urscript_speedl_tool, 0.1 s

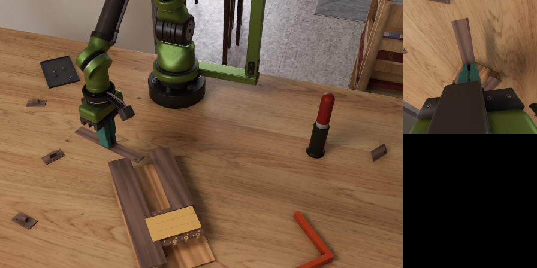R -216 750 794, 0 100 1, 52 0 86, 7. Camera 856, 0 68 74, 100 -1 0

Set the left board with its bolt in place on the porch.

speedl(in_tool([-0.198, -0.033, -0.006, 0.05, -0.04, 1.04]), a=5)
rq_move(255)
